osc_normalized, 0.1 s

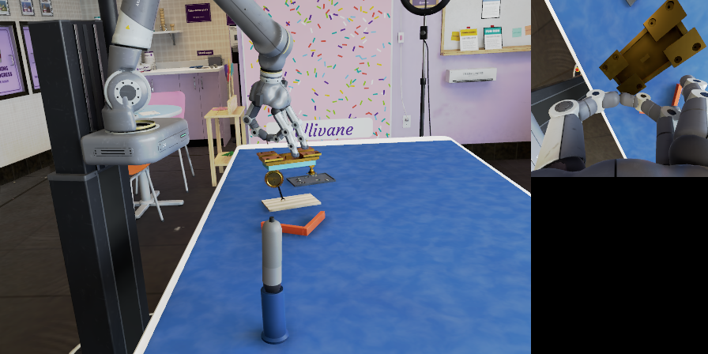R 414 115 210, -17 19 -97, 95 -23 -21, 0, tips 0 -11 157, 30 105 171, 0 9 159, -30 105 170. Base. Camera 780 -1210 504, -26 92 -28, 96 26 -6

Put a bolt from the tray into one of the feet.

[0.005, -0.030, -0.043, 0.007, 0.004, 0.035, 1.00, 0.000, 0.000, 0.000, 0.000, 0.000, 0.000, 0.000, 0.000, 0.000, 0.000, 0.000, 0.000, 0.000, 0.000, 0.000]
